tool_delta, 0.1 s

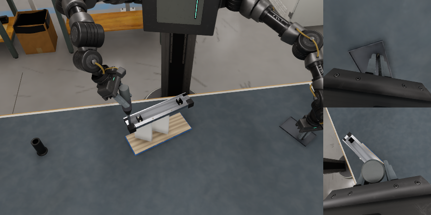R -123 751 629, 52 85 -6, -10 -1 -99, 37. L 675 1084 684, 0 100 0, -99 0 -14, 9. Base. Camera 1099, 0 78 62, 100 -1 0

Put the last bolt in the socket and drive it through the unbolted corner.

R500500502500500500490 L500500503500500500501 B500500500
